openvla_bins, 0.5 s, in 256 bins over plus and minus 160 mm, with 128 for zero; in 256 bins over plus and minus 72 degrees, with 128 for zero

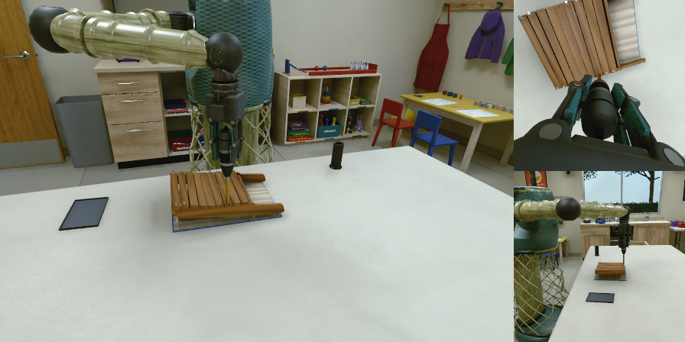R -75 -48 778, -2 90 44, 95 15 -27, 35. Base. Camera 517, 2 -89 -45

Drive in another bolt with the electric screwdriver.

128 124 125 128 126 127 58 128 128 128
